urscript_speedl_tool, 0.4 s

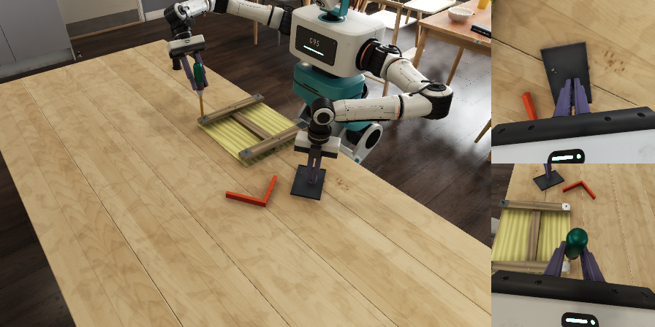R -166 635 1170, 32 78 -54, -86 0 -51, 32. L 211 812 866, 0 100 0, 95 0 -30, 6. Base. Camera 839, 0 65 76, 100 1 0

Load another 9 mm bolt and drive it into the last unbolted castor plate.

speedl(in_tool([0.000, 0.000, 0.000, 0.00, 0.00, 0.00]), a=5) # right
rq_move(255) # right
speedl(in_tool([-0.002, 0.004, 0.023, 0.00, 0.00, -0.04]), a=5) # left
rq_move(255) # left
set_base([0.000, 0.000, 0.000])
